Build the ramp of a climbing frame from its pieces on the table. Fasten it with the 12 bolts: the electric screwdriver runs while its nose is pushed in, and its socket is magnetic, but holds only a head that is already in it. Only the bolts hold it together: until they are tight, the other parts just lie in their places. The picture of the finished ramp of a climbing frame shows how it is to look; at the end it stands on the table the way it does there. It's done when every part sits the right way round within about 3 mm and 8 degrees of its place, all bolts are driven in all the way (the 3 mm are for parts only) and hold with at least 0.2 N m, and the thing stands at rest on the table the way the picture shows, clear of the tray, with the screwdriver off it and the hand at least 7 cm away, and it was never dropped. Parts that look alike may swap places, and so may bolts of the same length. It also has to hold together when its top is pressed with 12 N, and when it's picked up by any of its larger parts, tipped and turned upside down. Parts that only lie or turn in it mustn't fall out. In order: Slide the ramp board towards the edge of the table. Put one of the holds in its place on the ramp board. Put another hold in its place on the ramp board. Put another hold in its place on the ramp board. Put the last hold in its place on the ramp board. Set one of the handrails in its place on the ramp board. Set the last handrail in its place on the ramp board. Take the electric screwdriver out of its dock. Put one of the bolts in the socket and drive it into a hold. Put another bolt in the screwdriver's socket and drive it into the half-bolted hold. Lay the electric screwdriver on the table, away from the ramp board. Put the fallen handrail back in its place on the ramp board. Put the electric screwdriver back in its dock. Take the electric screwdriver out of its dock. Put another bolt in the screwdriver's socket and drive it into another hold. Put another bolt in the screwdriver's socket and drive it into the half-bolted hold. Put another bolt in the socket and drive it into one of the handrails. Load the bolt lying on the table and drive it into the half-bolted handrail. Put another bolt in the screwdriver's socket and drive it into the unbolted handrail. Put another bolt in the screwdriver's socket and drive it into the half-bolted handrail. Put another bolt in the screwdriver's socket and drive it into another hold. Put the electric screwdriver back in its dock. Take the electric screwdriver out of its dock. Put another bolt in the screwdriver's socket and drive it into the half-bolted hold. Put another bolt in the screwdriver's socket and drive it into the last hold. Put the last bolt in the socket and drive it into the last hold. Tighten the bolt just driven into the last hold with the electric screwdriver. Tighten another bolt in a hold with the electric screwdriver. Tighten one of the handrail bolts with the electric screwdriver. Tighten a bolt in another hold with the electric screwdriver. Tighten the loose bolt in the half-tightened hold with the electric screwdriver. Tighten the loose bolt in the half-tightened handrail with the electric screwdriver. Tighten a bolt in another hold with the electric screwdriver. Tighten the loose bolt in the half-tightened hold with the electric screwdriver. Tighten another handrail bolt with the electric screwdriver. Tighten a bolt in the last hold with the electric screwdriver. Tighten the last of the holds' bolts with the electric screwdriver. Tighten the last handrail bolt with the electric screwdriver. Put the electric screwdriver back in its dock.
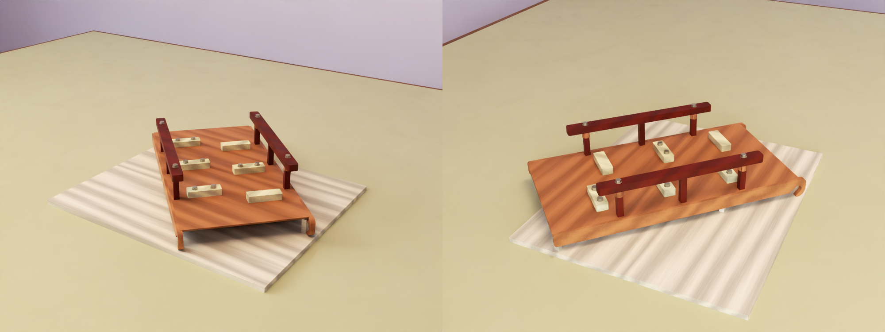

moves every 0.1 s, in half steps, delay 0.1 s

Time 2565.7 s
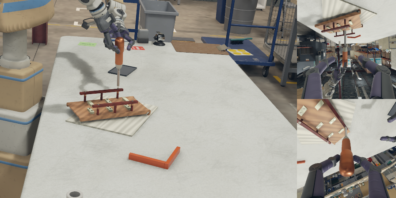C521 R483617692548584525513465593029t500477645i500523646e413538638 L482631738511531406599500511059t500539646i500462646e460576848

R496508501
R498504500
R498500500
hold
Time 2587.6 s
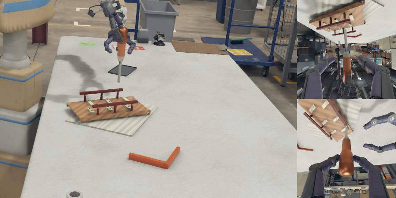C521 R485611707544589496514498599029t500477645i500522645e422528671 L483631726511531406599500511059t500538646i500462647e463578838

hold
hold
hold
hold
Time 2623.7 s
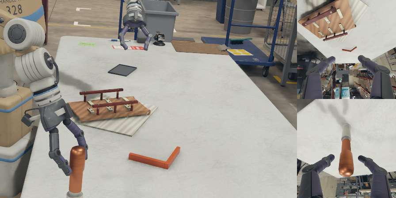C521 R470634499543589486533498594063t500460645i500539647e393556535 L499619704511571430599500516060t500538646i500462647e451552791

R479460506
R475448509
R472440511
R468432512
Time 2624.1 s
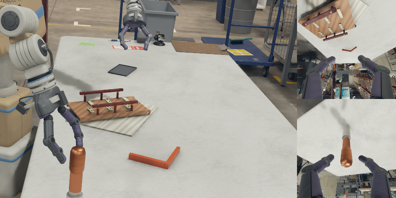C521 R466626501543589486533499594064t500459645i500540647e387552533 L499619704511571430599500516060t500538646i500462647e451552791

R468430512500500502500e473466497
R468432512
R474446511
R483468507
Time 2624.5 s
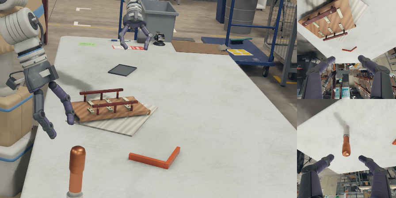C521 R461614502543589486533499594064t500459645i500540647e380546532 L499619704511571430599500516060t500538646i500462647e451552791

R493482503
hold
hold
hold
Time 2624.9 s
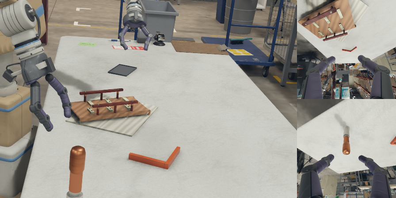C521 R459610503543589486533499594064t500459645i500540647e378545532 L499619704511571430599500516060t500538646i500462647e451552791

hold
R498496502
hold
hold
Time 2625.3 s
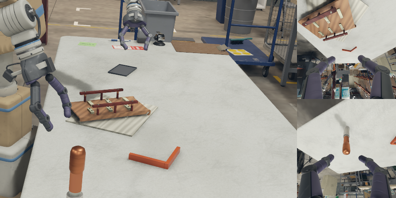C521 R459610503543589486533499594064t500459645i500540647e378545532 L499619704511571430599500516060t500538646i500462647e451552791

hold
hold
hold
hold
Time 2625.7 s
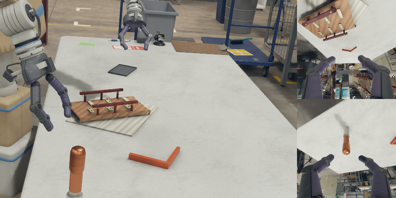C521 R459610503543589486533499594064t500459645i500540647e378545532 L499619704511571430599500516060t500538646i500462647e451552791

done
